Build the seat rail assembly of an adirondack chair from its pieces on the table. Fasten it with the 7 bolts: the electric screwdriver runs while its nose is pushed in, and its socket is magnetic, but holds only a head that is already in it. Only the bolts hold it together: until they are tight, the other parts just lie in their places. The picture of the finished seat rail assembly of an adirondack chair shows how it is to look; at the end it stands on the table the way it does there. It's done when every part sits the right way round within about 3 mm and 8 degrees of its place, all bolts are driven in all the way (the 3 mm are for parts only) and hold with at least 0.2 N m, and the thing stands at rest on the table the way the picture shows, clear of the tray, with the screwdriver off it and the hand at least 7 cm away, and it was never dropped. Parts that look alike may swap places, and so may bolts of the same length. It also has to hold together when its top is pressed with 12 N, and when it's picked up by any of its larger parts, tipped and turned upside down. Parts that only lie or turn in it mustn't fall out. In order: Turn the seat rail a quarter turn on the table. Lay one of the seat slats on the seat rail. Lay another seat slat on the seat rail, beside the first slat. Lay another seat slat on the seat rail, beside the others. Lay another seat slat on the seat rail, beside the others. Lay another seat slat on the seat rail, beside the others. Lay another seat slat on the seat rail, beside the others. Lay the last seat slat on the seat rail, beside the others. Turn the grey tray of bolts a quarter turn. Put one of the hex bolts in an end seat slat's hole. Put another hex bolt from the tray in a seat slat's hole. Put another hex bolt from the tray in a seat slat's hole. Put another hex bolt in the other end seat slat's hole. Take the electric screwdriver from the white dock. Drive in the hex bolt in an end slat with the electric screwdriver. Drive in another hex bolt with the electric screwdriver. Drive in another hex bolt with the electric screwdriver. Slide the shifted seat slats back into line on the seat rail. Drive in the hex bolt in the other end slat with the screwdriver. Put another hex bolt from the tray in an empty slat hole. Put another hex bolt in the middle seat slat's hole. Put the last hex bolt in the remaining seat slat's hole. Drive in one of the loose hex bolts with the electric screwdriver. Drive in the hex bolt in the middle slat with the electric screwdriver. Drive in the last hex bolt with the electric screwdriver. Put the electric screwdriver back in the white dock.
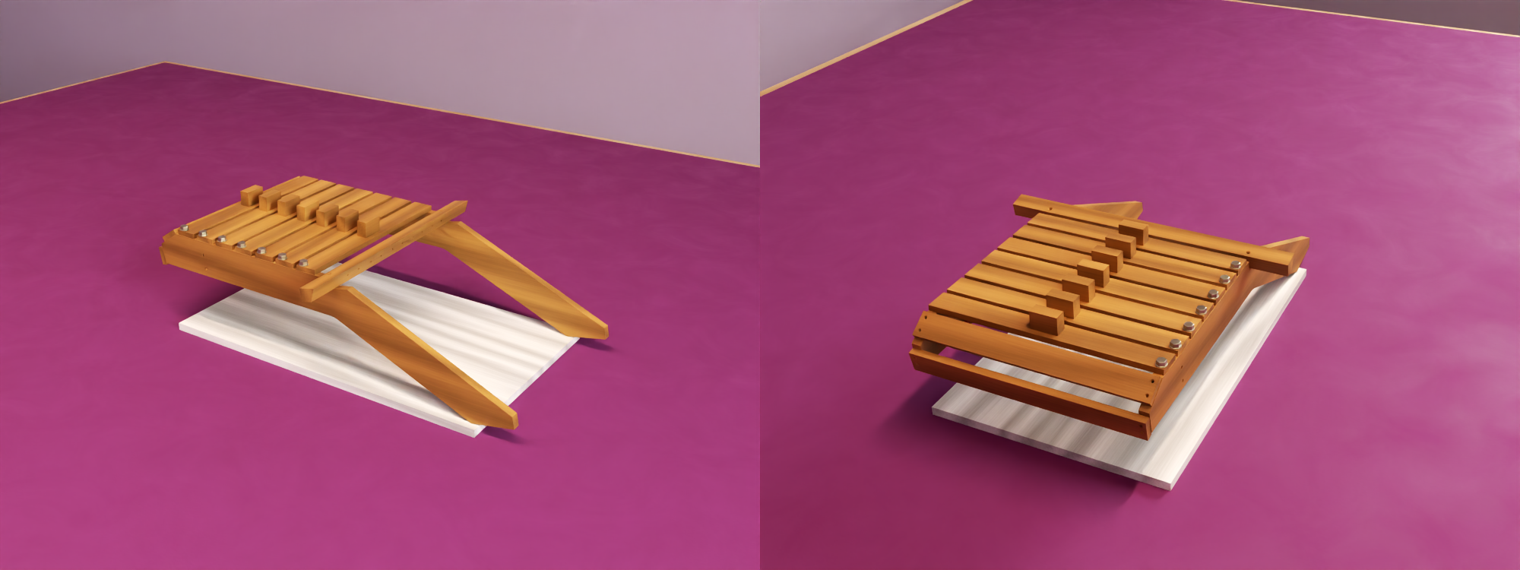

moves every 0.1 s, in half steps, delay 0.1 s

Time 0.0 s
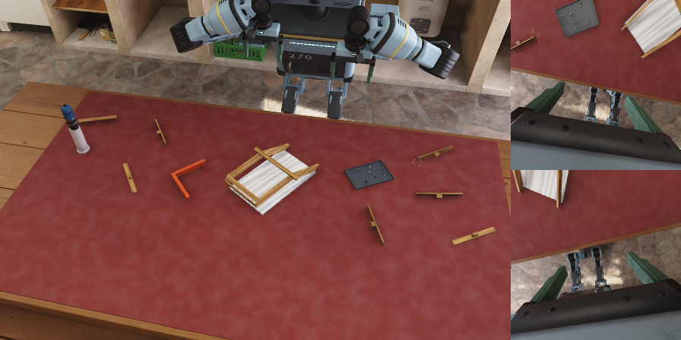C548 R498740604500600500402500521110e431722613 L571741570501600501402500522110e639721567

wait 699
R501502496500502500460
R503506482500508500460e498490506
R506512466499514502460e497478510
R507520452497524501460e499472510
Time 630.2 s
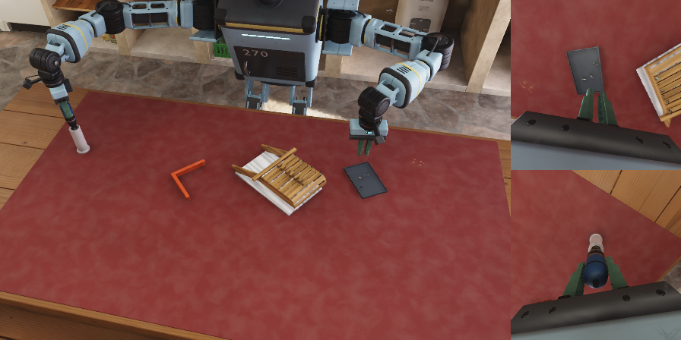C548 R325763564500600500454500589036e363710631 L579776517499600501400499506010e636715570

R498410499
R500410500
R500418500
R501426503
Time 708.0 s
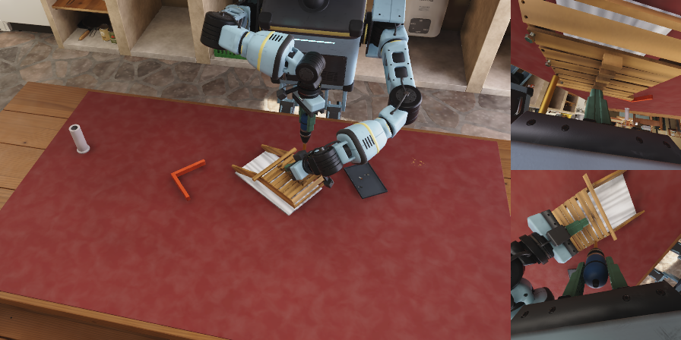C548 R532750523499600499454501589036e465687561 L517785512450569553427500431000e606734528

hold
hold
hold
hold
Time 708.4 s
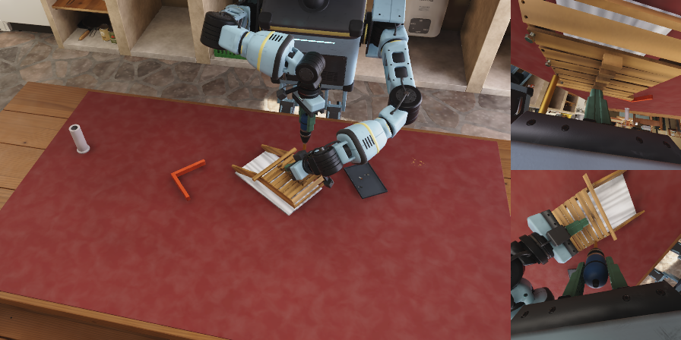C548 R532750523499600499454501589036e465687562 L517785512450569553427500431000e606734528

hold
hold
hold
hold
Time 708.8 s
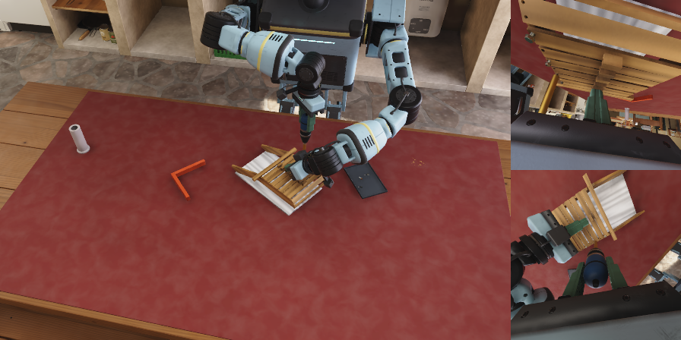C548 R532750523499600499454501589036e465687562 L517785512450569553427500431000e606734528

hold
hold
hold
hold
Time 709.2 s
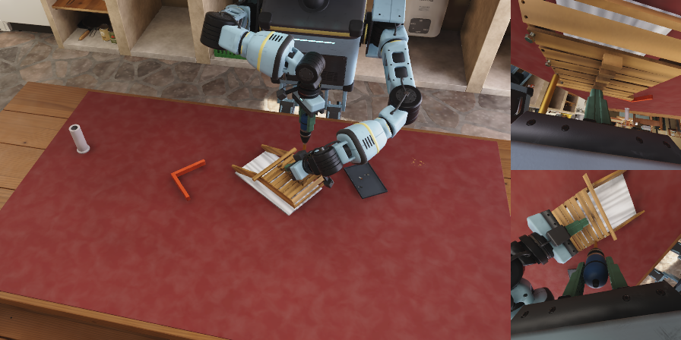C548 R532750523499600499454501589036e465687561 L517785512450569553427500431000e606734528

hold
hold
hold
hold
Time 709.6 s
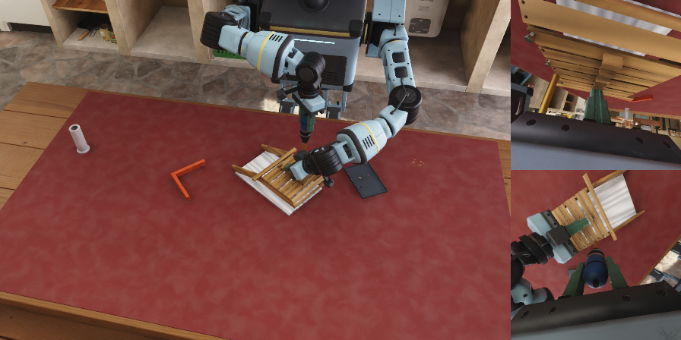C548 R532750523500600499454501589036e465687561 L517785512450569553427500431000e606734528

hold
hold
hold
R501510498
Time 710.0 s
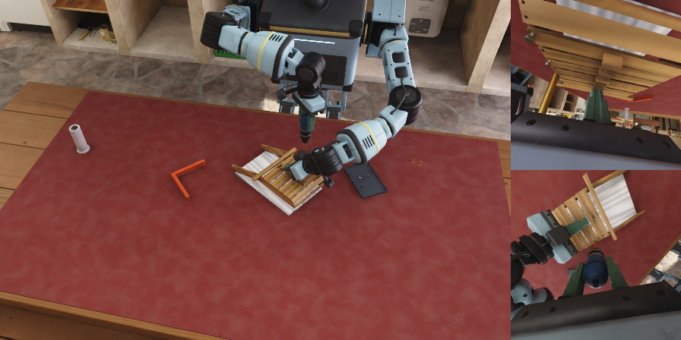C548 R532750523500600499454501589036e465687561 L517785512450569553427500431000e606734528

hold
R500510500 L502522501
R500512500
R500512500
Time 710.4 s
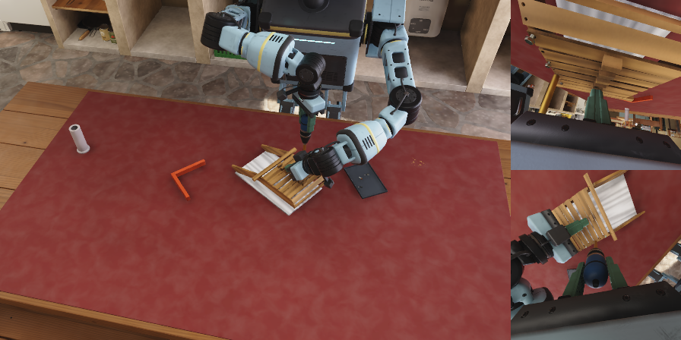C548 R532750523499600499453500588036e465687561 L517786512450569553427500431000e606734528

R500512500
R501512498
R499512497
hold
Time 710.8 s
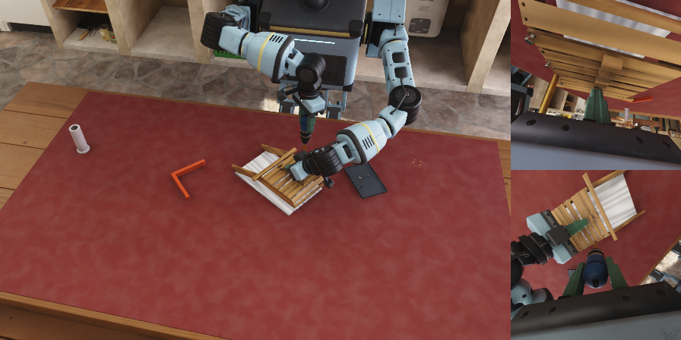C548 R532751523499600499454500589036e466687561 L517786512450569553427500431000e606734528

hold
hold
hold
hold
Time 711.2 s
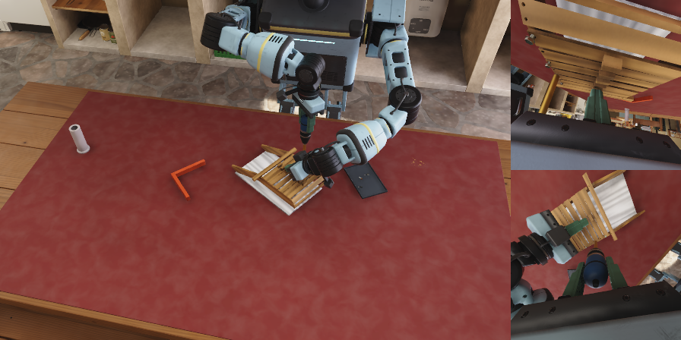C548 R532751523500600499454500589036e465687561 L517786512450569553427500431000e606734528

hold
hold
hold
hold
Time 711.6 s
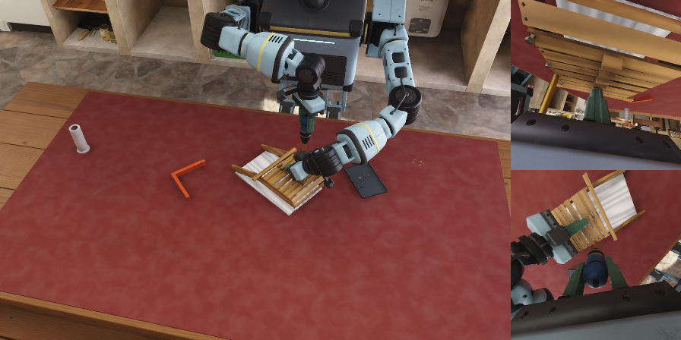C548 R532751523500600499454500589036e465687561 L517786512450569553427500431000e606734528

hold
hold
hold
hold
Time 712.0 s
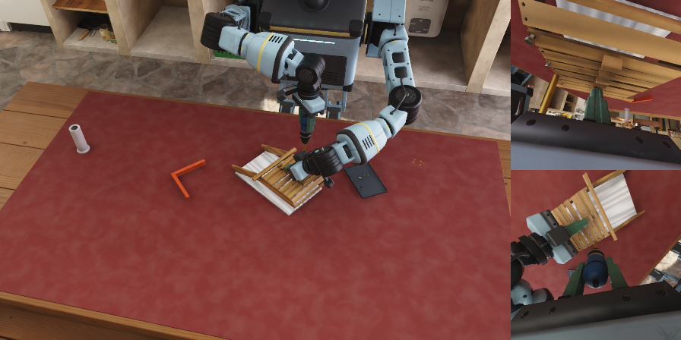C548 R532751523500600499454500589036e465687561 L517786512450569553427500431000e606734528

hold
hold
hold
hold
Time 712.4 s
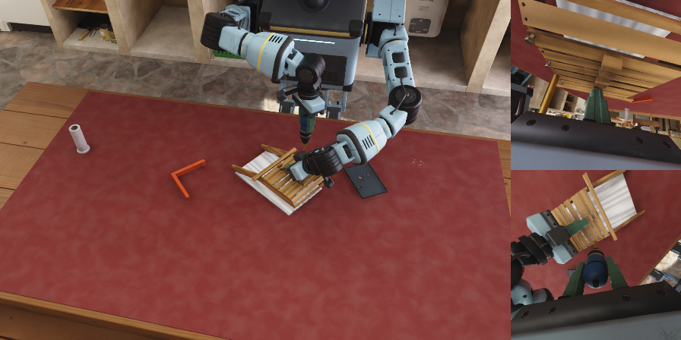C548 R532751523500600499454500589036e465687561 L517786512450569553427500431000e606734528

hold
hold
hold
hold
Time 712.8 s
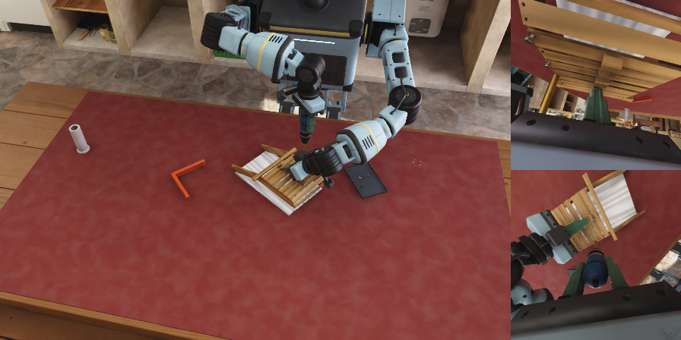C548 R532751523500600499454500589036e465687561 L517786512450569553427500431000e606734528

hold
hold
hold
hold
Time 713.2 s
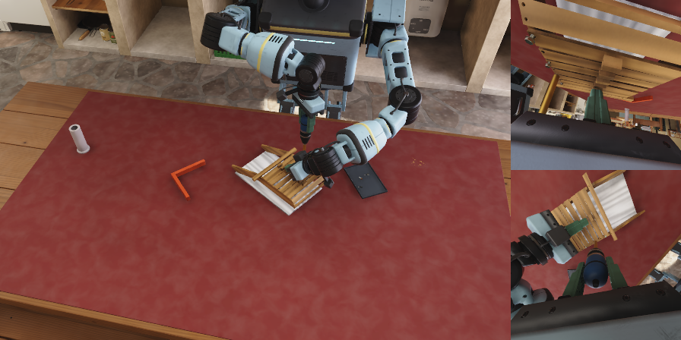C548 R532751523500600499454500589036e465687561 L517786512450569553427500431000e606734528

hold
hold
hold
hold
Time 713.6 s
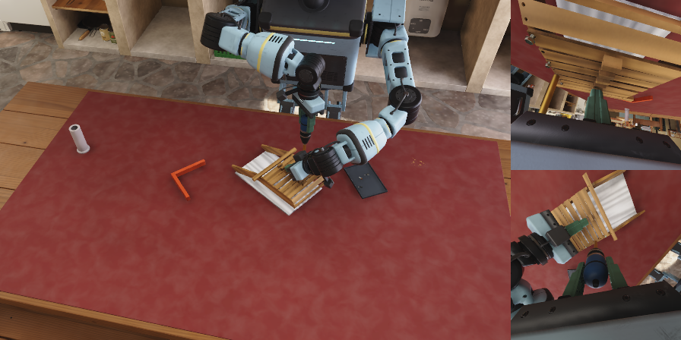C548 R532751523500600499454500589036e465687561 L517786512450569553427500431000e606734528

hold
hold
hold
hold
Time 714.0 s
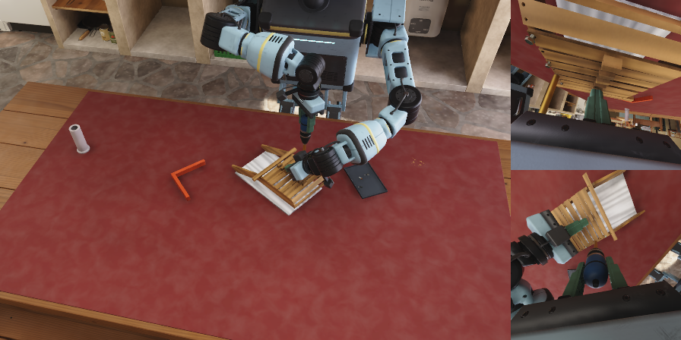C548 R532751523500600499454500589036e465687561 L517786512450569553427500431000e606734528

hold
hold
hold
hold
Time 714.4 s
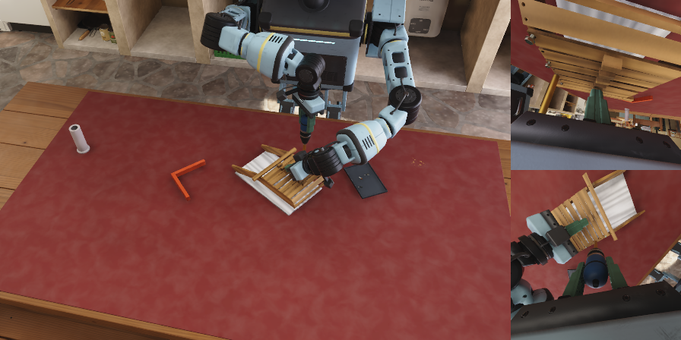C548 R532751523500600499454500589036e465687561 L517786512450569553427500431000e606734528

hold
hold
hold
hold
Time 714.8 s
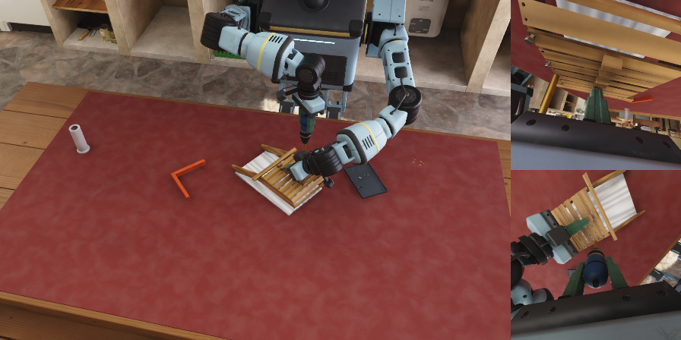C548 R532751523500600499454500589036e465687561 L517786512450569553427500431000e606734528

hold
hold
hold
hold
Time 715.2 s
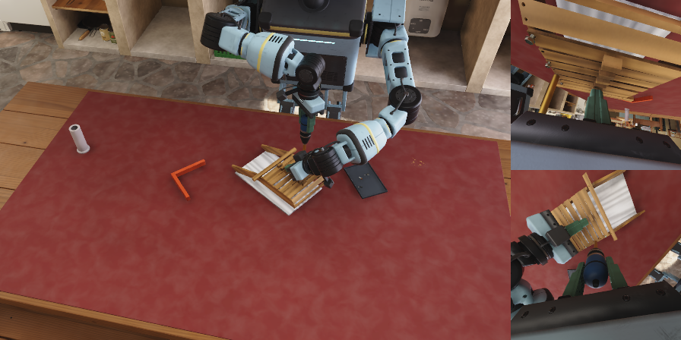C548 R532751523500600499454500589036e465687561 L517786512450569553427500431000e606734528

hold
hold
hold
hold
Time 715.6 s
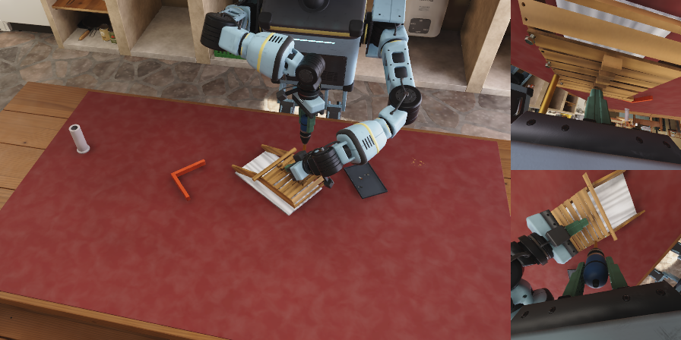C548 R532751523500600499454500589036e465687561 L517786512450569553427500431000e606734528

hold
hold
hold
hold
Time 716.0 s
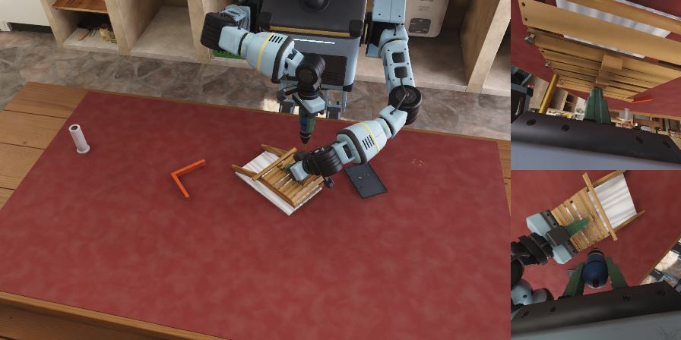C548 R532751523500600499454500589036e465687561 L517786512450569553427500431000e606734528

hold
hold
hold
hold
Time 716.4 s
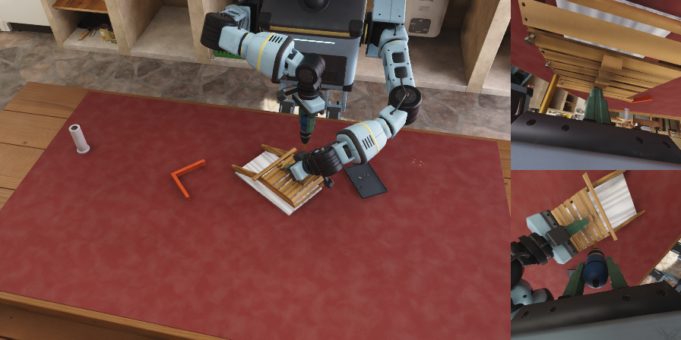C548 R532751523500600499454500589036e465687561 L517786512450569553427500431000e606734528

hold
hold
hold
hold
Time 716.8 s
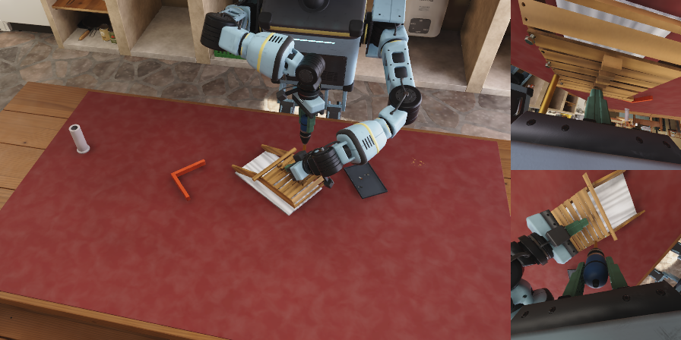C548 R532751523500600499454500589036e465687561 L517786512450569553427500431000e606734528

hold
hold
hold
hold
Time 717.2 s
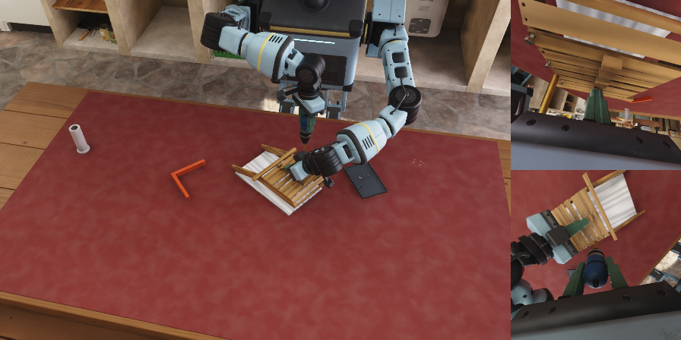C548 R532751523500600499454500589036e465687561 L517786512450569553427500431000e606734528

hold
hold
hold
hold
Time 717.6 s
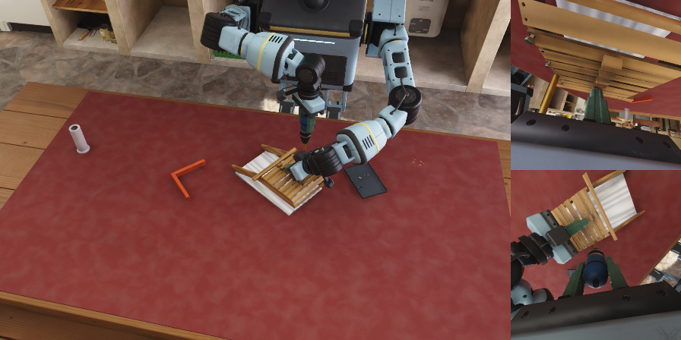C548 R532751523500600499454500589036e465687561 L517786512450569553427500431000e606734528

hold
hold
hold
hold
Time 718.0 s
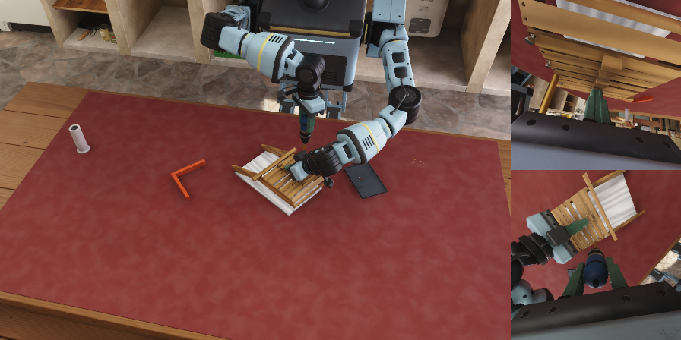C548 R532751523500600499454500589036e465687561 L517786512450569553427500431000e606734528

hold
hold
hold
hold
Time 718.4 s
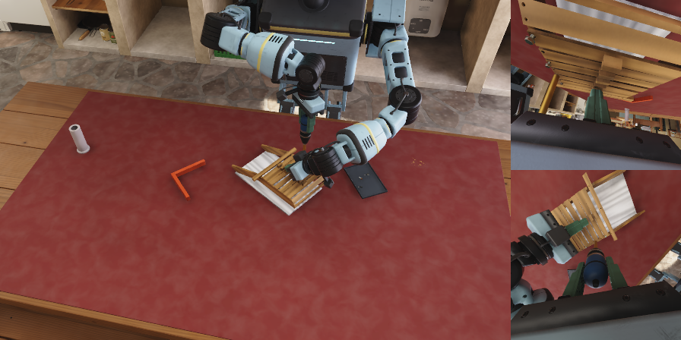C548 R532751523500600499454500589036e465687561 L517786512450569553427500431000e606734528

hold
hold
hold
hold
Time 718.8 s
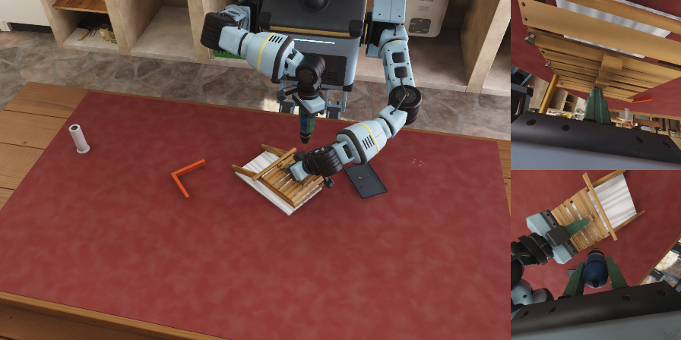C548 R532751523500600499454500589036e465687561 L517786512450569553427500431000e606734528

hold
hold
hold
hold
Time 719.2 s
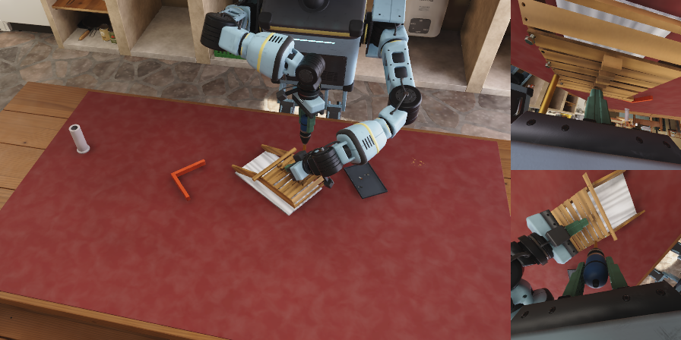C548 R532751523500600499454500589036e465687561 L517786512450569553427500431000e606734528

hold
hold
R500506500
R500498500
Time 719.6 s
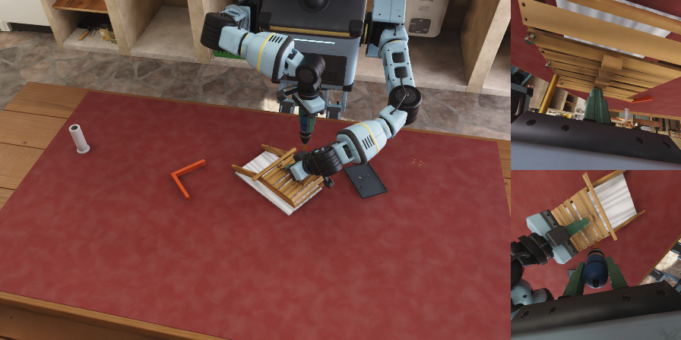C548 R532751523500600499454500589036e465687561 L517786512450569553427500431000e606734528

R500490500
R498484499
R501470498
R506460494 L499516502
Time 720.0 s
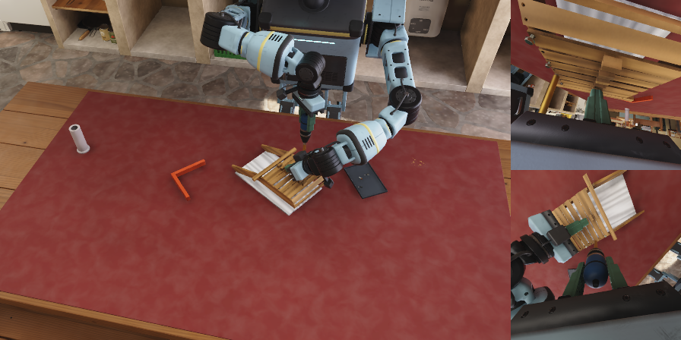C548 R532749523500600499454500589036e465686562 L517786512450569553427500431000e606734528

R515468478 L497506501
R524480463 L498494499
R524492463 L504488495
R517498474 L512484489
